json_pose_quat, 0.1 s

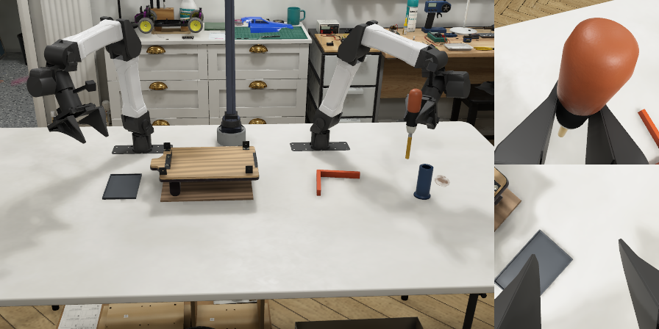R 415 -374 205, 40 36 -84, 78 -62 11, 75. L 441 470 254, 71 -53 -46, -60 -80 -1, 29. Camera 1876 -40 835, -90 5 -44, 5 100 0
{"right": {"position": [0.415, -0.374, 0.205], "rotation": [0.075, -0.857, -0.431, -0.272], "gripper": 0.075}, "left": {"position": [0.441, 0.470, 0.254], "rotation": [0.159, 0.810, -0.272, 0.494], "gripper": 0.029}}

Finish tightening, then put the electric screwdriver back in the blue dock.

{"left": {"position": [0.429, 0.510, 0.252], "rotation": [0.135, 0.822, -0.234, 0.500], "gripper": 0.019}}
